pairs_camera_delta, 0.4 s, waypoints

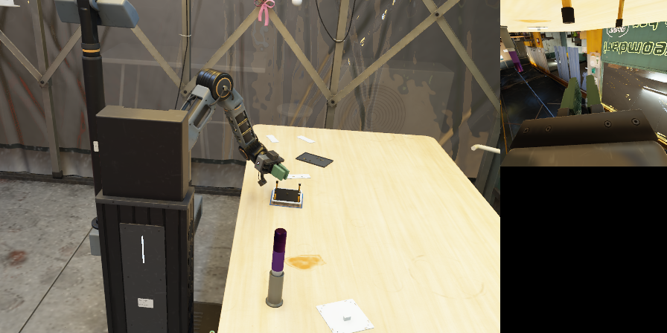R 120 28 1706, 63 51 -58, 73 -12 68, 12. Base. Camera 1613, 5 -91 -41

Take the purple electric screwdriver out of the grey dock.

position x=+16 y=+16 z=-33 rotation rx=-0.3 ry=+4.4 rz=+2.0 | base forward=+0 left=+0 turn_left=-9.5
